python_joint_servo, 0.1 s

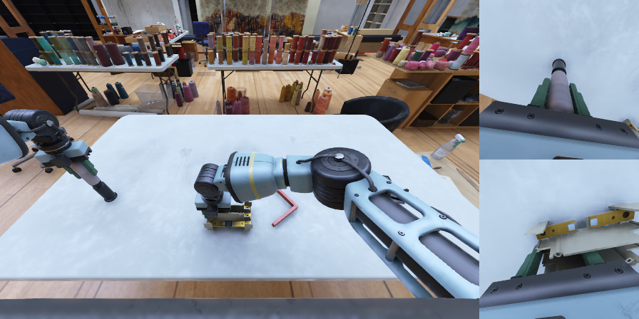R joints 101 -5 -108 73 84 -71 -98, 447 84 35, 0 0 -100, -2 -100 0, 67. L joints 119 60 -112 63 -80 77 -160, 544 550 158, 0 0 -100, 32 -95 0, 36. Torso joints 444. Base. Head 0 45. Camera 173 0 599, 71 0 -71, 0 -100 0
right.servo_j([1.764, -0.081, -1.883, 1.280, 1.463, -1.237, -1.714])
right.gripper.move(0.067)
left.servo_j([2.071, 1.047, -1.954, 1.098, -1.389, 1.343, -2.796])
left.gripper.move(0.036)
torso.move(0.444)
base.move(0.000, 0.000, 0.000)
head.move(-0.001, 0.787)

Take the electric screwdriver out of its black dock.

right.gripper.move(0.057)
left.gripper.move(0.000)
head.move(-0.002, 0.787)
